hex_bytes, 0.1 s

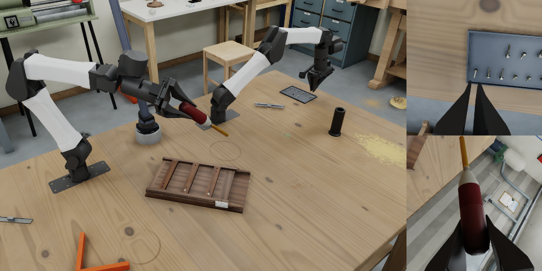R -45 505 840, 93 28 -22, 35 -63 69, 35. L 491 737 1406, 14 99 4, -53 4 85, 11. Camera 782, -1 58 82, 100 2 0

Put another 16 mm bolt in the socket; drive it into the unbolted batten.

80080080080080080098F7F280B83A7FC7FD7F7DB7
